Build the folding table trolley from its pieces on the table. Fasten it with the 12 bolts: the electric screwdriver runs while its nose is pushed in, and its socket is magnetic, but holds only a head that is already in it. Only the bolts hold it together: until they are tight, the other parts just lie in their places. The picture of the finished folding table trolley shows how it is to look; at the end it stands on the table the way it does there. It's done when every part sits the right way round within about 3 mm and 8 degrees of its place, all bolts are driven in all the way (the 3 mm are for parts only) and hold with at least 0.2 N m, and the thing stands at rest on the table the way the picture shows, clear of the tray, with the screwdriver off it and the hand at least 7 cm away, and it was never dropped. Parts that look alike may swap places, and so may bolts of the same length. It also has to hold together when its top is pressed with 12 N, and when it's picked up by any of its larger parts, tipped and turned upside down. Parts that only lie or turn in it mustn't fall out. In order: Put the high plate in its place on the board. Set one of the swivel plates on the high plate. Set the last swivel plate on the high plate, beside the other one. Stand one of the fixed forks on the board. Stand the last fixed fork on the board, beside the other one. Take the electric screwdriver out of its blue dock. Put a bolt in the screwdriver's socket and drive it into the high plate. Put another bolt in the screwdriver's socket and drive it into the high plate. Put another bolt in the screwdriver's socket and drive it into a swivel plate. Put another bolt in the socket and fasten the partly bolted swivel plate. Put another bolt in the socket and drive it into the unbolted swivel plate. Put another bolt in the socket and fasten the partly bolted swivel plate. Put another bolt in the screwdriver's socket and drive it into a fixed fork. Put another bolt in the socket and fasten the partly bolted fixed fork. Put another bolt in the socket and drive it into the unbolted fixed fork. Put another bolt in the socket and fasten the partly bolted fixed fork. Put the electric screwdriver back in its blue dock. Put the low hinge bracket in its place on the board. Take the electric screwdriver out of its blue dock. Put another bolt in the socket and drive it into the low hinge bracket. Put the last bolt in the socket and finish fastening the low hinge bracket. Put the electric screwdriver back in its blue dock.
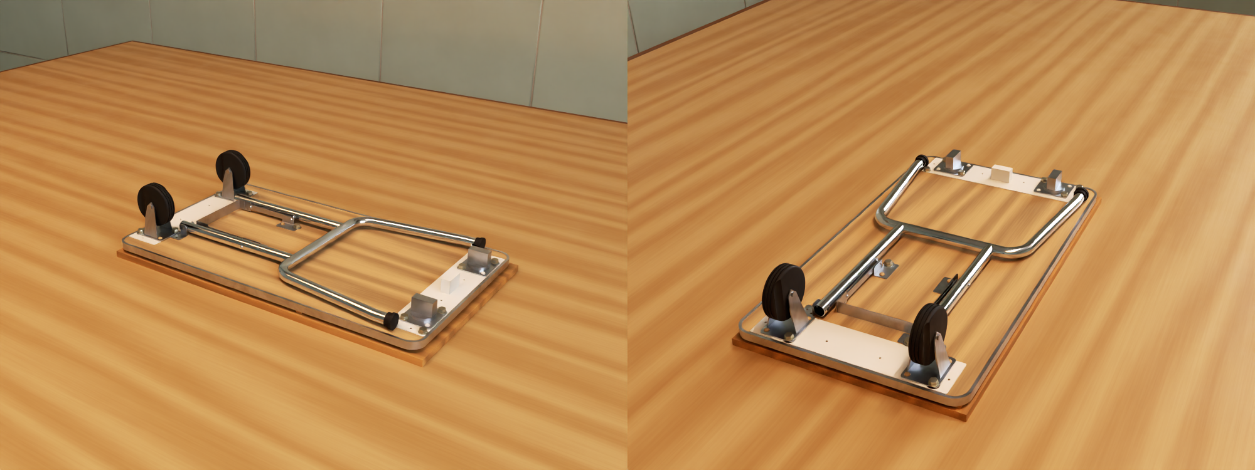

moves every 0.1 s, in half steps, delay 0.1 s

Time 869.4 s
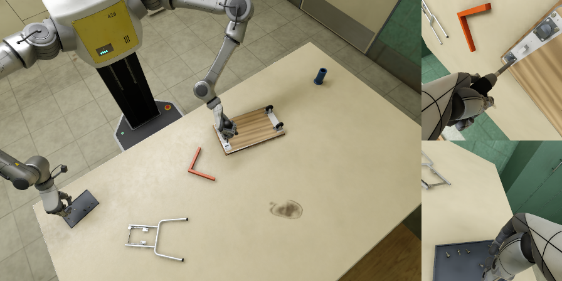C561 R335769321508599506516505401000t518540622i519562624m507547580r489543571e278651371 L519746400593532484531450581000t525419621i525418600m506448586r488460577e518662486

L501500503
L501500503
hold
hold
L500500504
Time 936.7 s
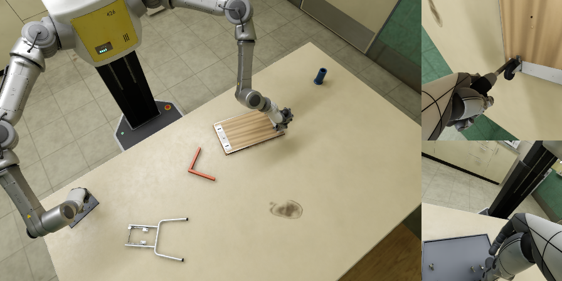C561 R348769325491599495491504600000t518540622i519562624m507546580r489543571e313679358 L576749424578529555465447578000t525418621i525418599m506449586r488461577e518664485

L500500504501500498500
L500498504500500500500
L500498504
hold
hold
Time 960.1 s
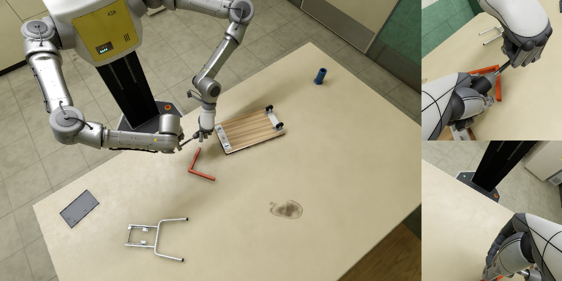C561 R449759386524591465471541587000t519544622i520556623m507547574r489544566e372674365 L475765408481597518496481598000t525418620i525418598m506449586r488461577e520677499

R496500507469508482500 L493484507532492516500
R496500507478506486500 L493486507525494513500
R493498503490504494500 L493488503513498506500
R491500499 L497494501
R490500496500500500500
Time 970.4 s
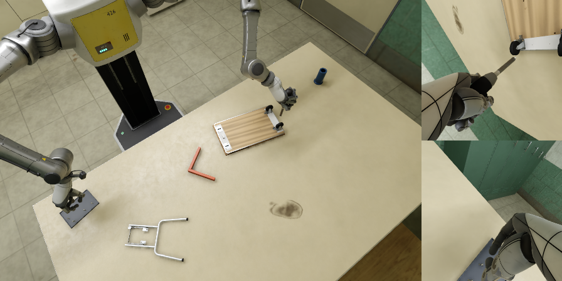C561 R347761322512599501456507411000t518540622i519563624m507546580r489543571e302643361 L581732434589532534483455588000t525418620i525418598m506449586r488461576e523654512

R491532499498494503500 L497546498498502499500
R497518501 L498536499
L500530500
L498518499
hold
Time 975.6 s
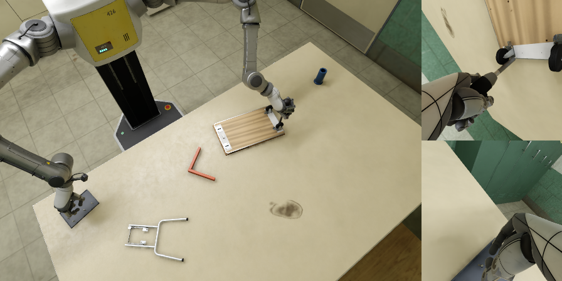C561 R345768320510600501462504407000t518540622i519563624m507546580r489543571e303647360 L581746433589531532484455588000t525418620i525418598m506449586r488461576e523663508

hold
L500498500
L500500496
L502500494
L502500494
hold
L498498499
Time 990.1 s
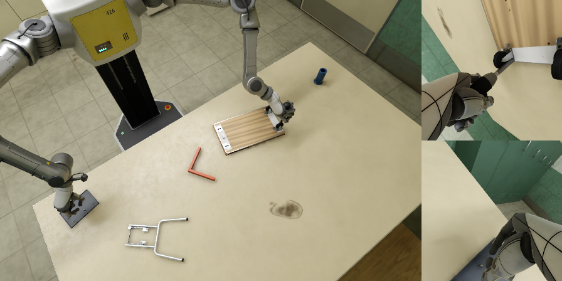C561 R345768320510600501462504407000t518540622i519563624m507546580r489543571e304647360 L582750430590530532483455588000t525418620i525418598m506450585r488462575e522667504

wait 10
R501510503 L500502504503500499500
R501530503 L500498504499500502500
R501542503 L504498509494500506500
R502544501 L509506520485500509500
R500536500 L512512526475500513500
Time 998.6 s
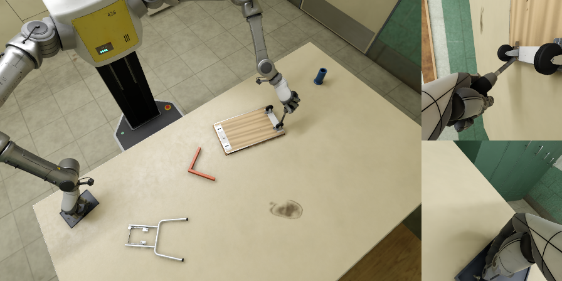C561 R346780320510600500462504407000t519545622i520556623m507547574r489544566e308656358 L588757441578562512490493599000t525418620i525418598m506450585r488462575e523672528

Rt499503499
Rt499503499
Rt499503499
Rt499503499
Rt499503499
Rt499503499
Rt499503499
Rt499503499
Rt499503499
Rt499503499
Rt499503499
Rt499503499
Rt499503499
Rt499503498
Rt499503498
Rt499503499
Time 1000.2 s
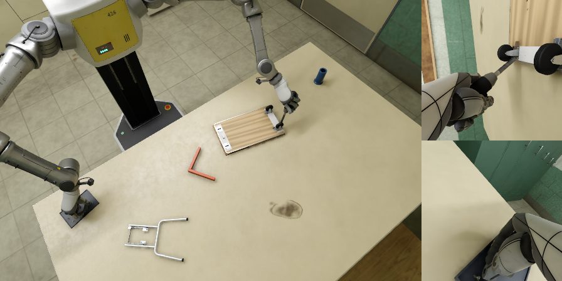C561 R346780320510600500462504407000t519545622i520556623m507547574r489544566e308656358 L588757441578562512490493599000t525418620i525418598m506450585r488462575e523672528

Rt499503499
Rt499503499
Rt499503499
Rt499503499
Rt499503499
Rt499503499
Rt499503499
Rt499503499
Rt499503499
Rt499503499
Rt499503499
Rt499503499
Rt499503499
Rt499503499
Rt499503499
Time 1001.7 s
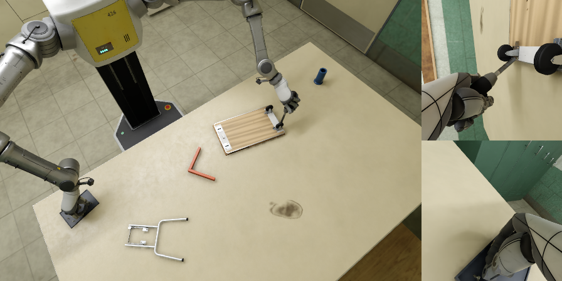C561 R346780320510600500462504407000t519545623i520556623m507547574r489544566e308656358 L588757441578562512490493599000t525418620i525418598m506450585r488462575e523672528

Rt499503499
R499498502t499503499 L498494503
R499480502t499503499 L498476506
R502460504501504498500t499503498 L498456511
R525450516501524498500t499503498 L484436506500504500500
R549452531503548499500t499503498 L465428499499506502500e500446514
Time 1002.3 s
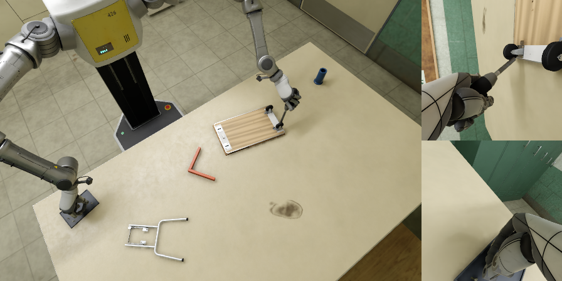C561 R347775321510599500459505409000t519545622i520557624m507547574r489544566e307653358 L588751443578561512490493599000t525418620i525418598m506450585r488462575e523668530

R566464542506558502500t499503499 L447434490498506503500
R579476548508562503500t499503499 L431444482498506503500
R583488556508562503500t499503499 L418456476498508503500
R587490558506560502500t499503499 L410460473497508505500
R584494558506558502500t499503499 L406472473497508508500e500482493
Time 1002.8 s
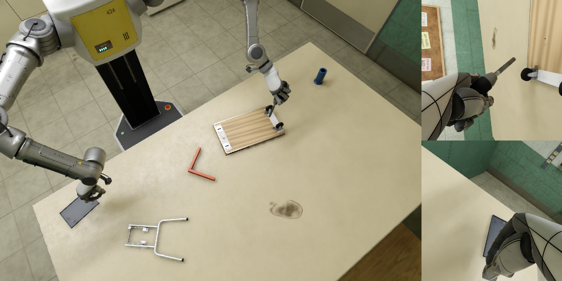C561 R366767333509600499417507444000t519545622i520557624m507547574r489544566e323653355 L571736438577563505498495600000t525418620i525418598m506450585r488462575e522656535

R582498557506556502500t499503499 L406482473496508510500
R583500556506554502500t499503499 L404492467494508513500
R583500556506554502500t499503499e580538508 L403498466493506515500
R582500554504554500500t499503499 L404506467492506516500e506510473
R580498553504554500500t499503499 L407512467491508518500
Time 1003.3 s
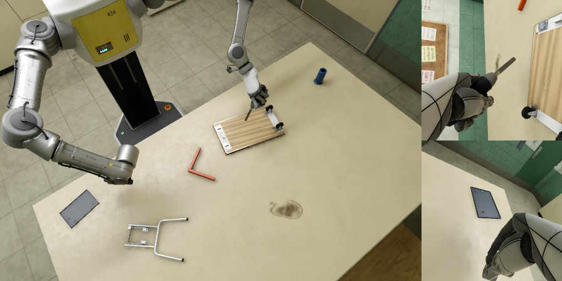C561 R389767348507600499400507493000t519545623i520557624m507547574r489544566e345663356 L545734429571571497505500600000t525418620i525418598m506450585r488462575e522655534

R582496554506552499500t499503499 L407516467490508520500
R580502556506552499500t499502499 L408528470492508521500
R582498557504552500500t499502499 L414528467490508522500e504534467
R580496556504552500500t499502499 L418534469491506525500
R582496554506552499500t499502499 L420536470490506527500
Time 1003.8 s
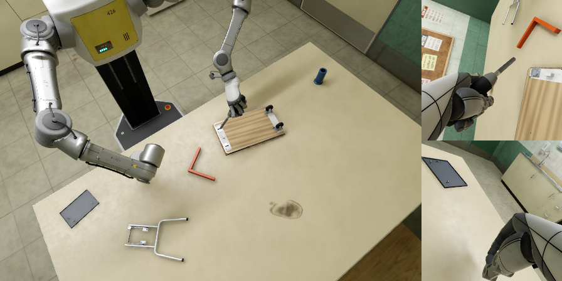C561 R412767363505600500410505542000t519545623i520557624m507547574r489544566e362672361 L521742420556582486511509599000t525418620i525418598m506450585r488462575e523661527

R582496554506552499500t499502499 L416538472489508529500
R578496552504550498500t499502499 L418544472488508530500e495558478
R574494547504548498500t499502499 L421546471487506532500
R567492540503544499500t499503499 L427546473487506532500
R557488537503540499500t499503499 L433544474490506531500
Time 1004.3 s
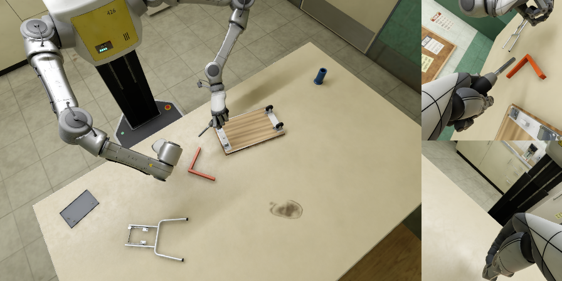C561 R434765377505600502439502579000t519545623i520557624m507547574r489544566e374681368 L498755411530592475512523597000t525418620i525418598m506450585r488462575e522676521

R547484530502532497500t499502499 L442540475492504528500
R539482525502522497500t499502498 L447534478492504523500e484562488
R529480518501512498500t499502498 L454526480493504515500
R520480513t499503499 L461520480496502507500
R509486508t499503499 L466512483
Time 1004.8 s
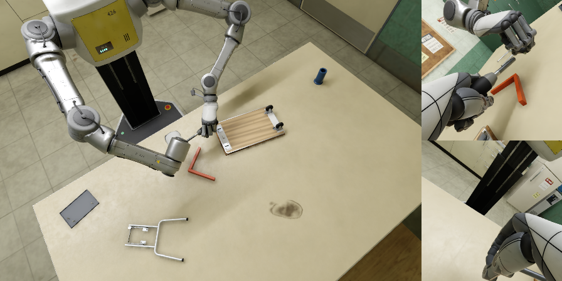C561 R446761384505600502458500591000t519545622i520556623m507547574r489544566e379683371 L483765404510594468510531595000t525418620i525418598m506450585r488462575e518693518

Rt499503499 L472504484
Rt499503499 L484498492
R496496500t499503499 L494496498
Rt499503499
Rt499503499
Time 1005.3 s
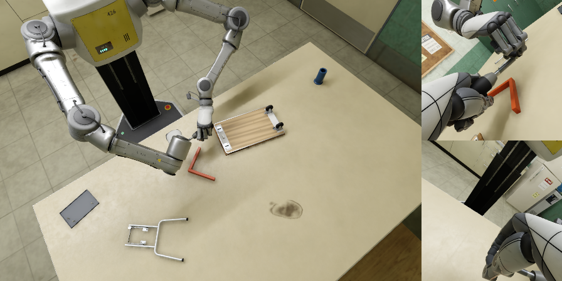C561 R447760384506600502458501591000t519545623i520557624m507547574r489544566e380682371 L479767402510594468510531594000t525418620i525418598m506450585r488462575e517697515

Rt499503499
Rt499502499
Rt499502499
Rt499502498
Rt499502499
Rt499503499
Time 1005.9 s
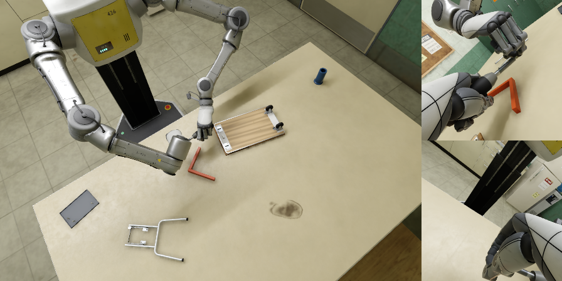C561 R447760384506600502458501591000t519545623i520557624m507547574r489544566e380682371 L479767402510594468510531594000t525418620i525418598m506450585r488462575e517697515

Rt499503499
Rt499503499
Rt499503499
Rt499503499
Rt499503499
Rt499502499
Rt499502498
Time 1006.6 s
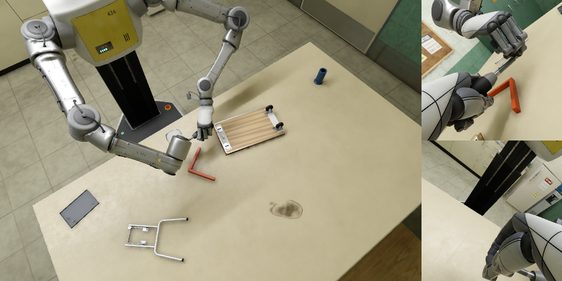C561 R447760384506600502458501591000t519545623i520557624m507547574r489544566e380682371 L479767402510594468510531594000t525418620i525418598m506450585r488462575e517697515

Rt499502498
Rt499503499
Rt499503499
Rt499503499
Rt499503499
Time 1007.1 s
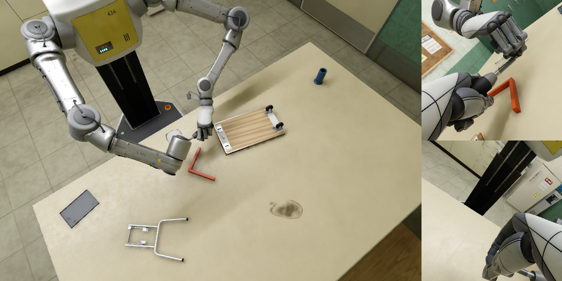C561 R447760384506600502458501591000t519545623i520557624m507547574r489544566e380682371 L479767402510594468510531594000t525418620i525418598m506450585r488462575e517697515

Rt499503499
Rt499503499
Rt499503499
Rt499503499
Rt499503499
Rt499502499
Rt499502498
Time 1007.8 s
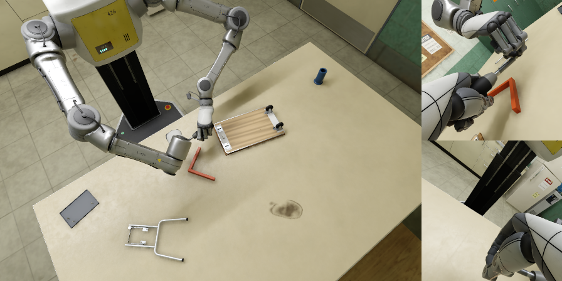C561 R447760384506600502458501591000t519545623i520557624m507547574r489544566e380682371 L479767402510594468510531594000t525418620i525418598m506450585r488462575e517697515

Rt499502498
Rt499503499
Rt499503499
Rt499503499
Rt499503499
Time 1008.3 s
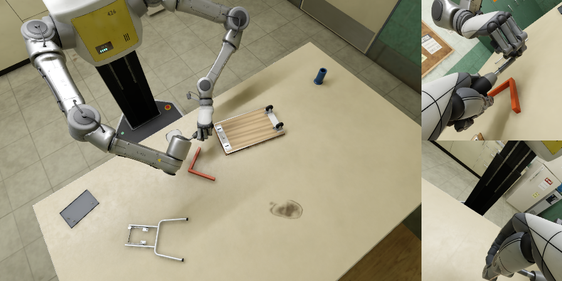C561 R447760384506600502458501591000t519545623i520557624m507547574r489544566e380682371 L479767402510594468510531594000t525418620i525418598m506450585r488462575e517697515

R501498503t499503499
R504496505t499503499
R504496505t499503499
R502496504t499503499
R501496503t499503499
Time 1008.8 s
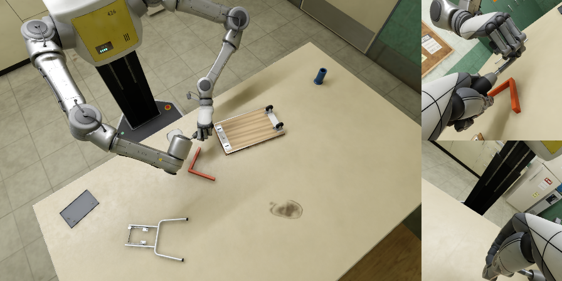C561 R448760385506600502458501591000t519545623i520557624m507547574r489544566e381682372 L479767402510594468510531594000t525418620i525418598m506450585r488462575e517697515

R498496503t499502499
R498496503t499502498
R498496503t499502498
R498496503t499503499
R498494503t499503499
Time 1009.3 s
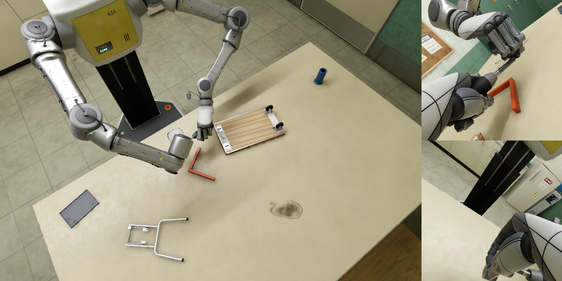C561 R449759385506600502458501591000t519545622i520556623m507547574r489544566e382682372 L479767402510594468510531594000t525418620i525418598m506450585r488462575e517697515

R499496502t499503499
R499496502498500499500t499503499 L496496500502498501500
R498496503487504491500t499503499 L493496503515496507500
R497496505474508486500t499503499 L490494508525494513500
R495498504470508483500t499503499 L488492511530492517500e518430450
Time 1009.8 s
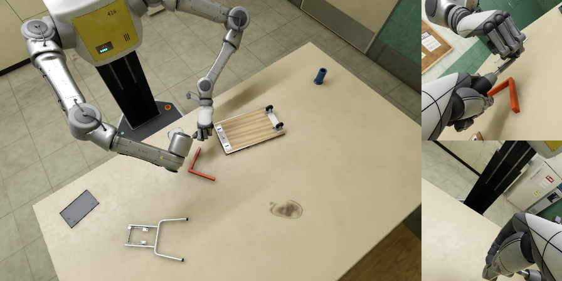C561 R449759386508600498459506591000t519545623i520557624m507547574r489544566e380680371 L479767402508596472508528596000t525418620i525418598m506450585r488462575e517695513

R496498507471508482500t499503498 L489490514531492518500
R495496508470508481500t499503498 L490490512533492519500
R495498508470508481500t499503499 L491490511533490519500
R496498507471508482500t499503499 L491488511532490516500
R496498507471510482500t499503499 L490486512532492516500
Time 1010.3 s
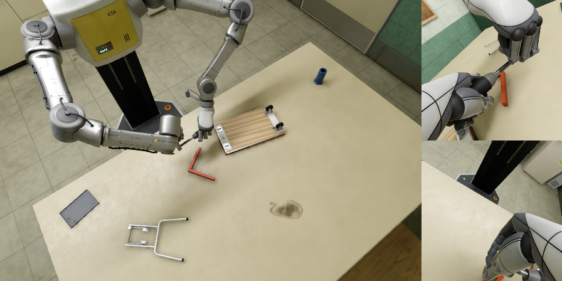C561 R449759386523592468470538587000t519545623i520557624m507547574r489544566e373670365 L476766406492600500498500600000t525418620i525418598m506450585r488462575e521677501

R496498507469510482500t499503499 L491486511531492518500
R496498507472508484500t499503498i501497498 L492488509530492517500e486426436
R495500504485504490500t499503498 L494490506518496509500
R491500499t499503499 L497492501506498502500
R488502497t499504499i500497499
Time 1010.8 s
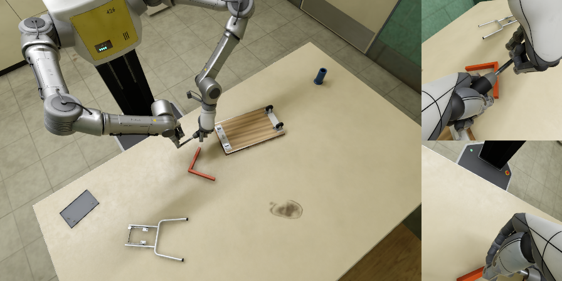C561 R449759386532577444483562576000t519545622i520557623m507547574r489544566e376659366 L474764410477594524493474596000t525418620i525418598m506450585r488462575e519660488

R490500494t499504499
R490500496t499503499
R489500498t500503499
R489500498
R490500496
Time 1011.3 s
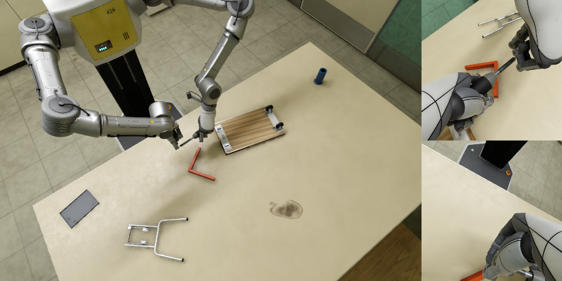C561 R447760385532577445483562577000t519546622i520556623m507547574r489544566e374660365 L474764410477594525493473596000t525418620i525418598m506450585r488462575e519660488

hold
hold
hold
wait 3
Rm500500501
hold
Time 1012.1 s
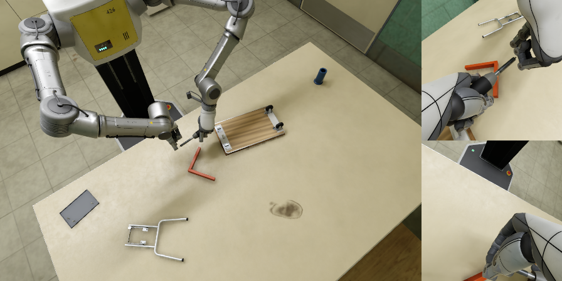C561 R446760385532577445483562577000t519546623i520556624m507547574r489544566e373660364 L474764410477594525493473596000t525418620i525418598m506450585r488462575e519660488

hold
hold
hold
hold
hold
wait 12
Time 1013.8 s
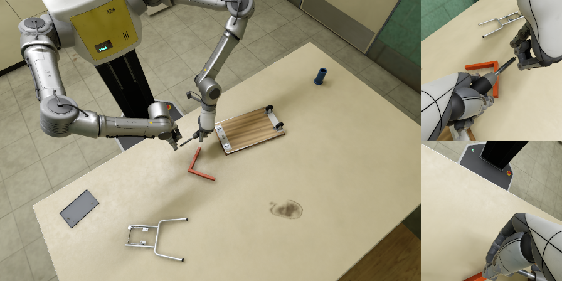C561 R446760385532577445483562577000t519546623i520556624m507547575r489544566e373660364 L474764410477594525493473596000t525418620i525418598m506450585r488462575e519660488

hold
hold
hold
hold
hold
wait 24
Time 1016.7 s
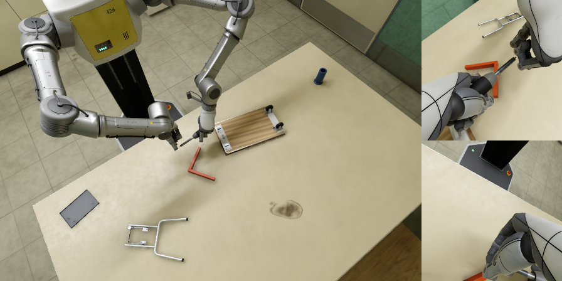C561 R446760385532577445483562577000t519546623i520556624m507547575r489544566e373660364 L474764410477594525493473596000t525418620i525418598m506450585r488462575e519660488

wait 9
R493496503 L501494503
R478486505t500500499i500500499m500500502r500500502 L517488514
R459476505498496499500t499496500i499503500r500499504 L538482522500502496500
R439472495497480505500t499494500i499505500m499501504r500499505 L551474528503506488500
R423472479496464514500m499500502 L560468529506508480500
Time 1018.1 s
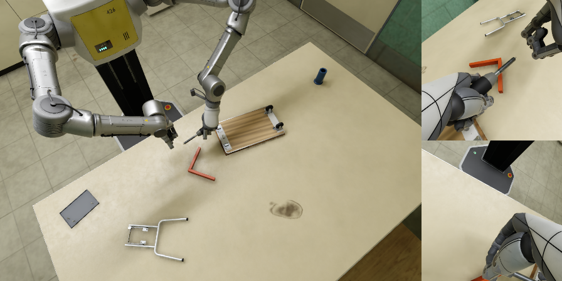C561 R441757385534577445480563575000t519544622i519558623m507547576r489544569e370657363 L480762413480595525493473596000t525418620i525418598m506450585r488462575e520657491

R414478467494454517500i500503500m500500502 L567464529507508474500
R413482458494448517500m500500502 L572460529508510472500e496442507
R413484454494446520500t500499500 L574458529509512470500
R415488451494446520500 L576458530509512468500
R416494449493446519500e448476493 L579458532510512466500
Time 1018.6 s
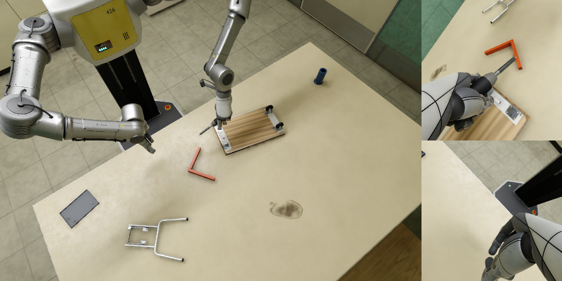C561 R418751375544580459440560553000t518540622i519562623m507547580r489543571e353649357 L501752421506594533495468595000t525418620i525418598m506450585r488462575e520642496

R417496447493446519500 L580456530510512466500
R416496446492446521500 L580456527510512466500e500480519
R416498446492444521500 L578458526510512466500
R420500444493444522500 L580460530510512466500
R422502443494446520500 L580458530510514466500e503500528
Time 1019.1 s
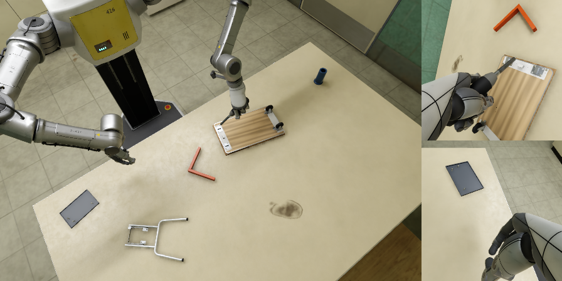C561 R396751361546586478414549510000t518539622i519562623m507547580r489543571e337642356 L525741429538584538494461592000t525418620i525418598m506450585r488462575e520635503

R422504443493446519500 L582458531511514464500
R422506443490444520500 L582462531511512464500
R422508440492444521500e463486505 L580466530509514463500e505512522
R422510440492444521500 L580470530510514462500e507522526
R425512443492442521500 L584476532511514460500
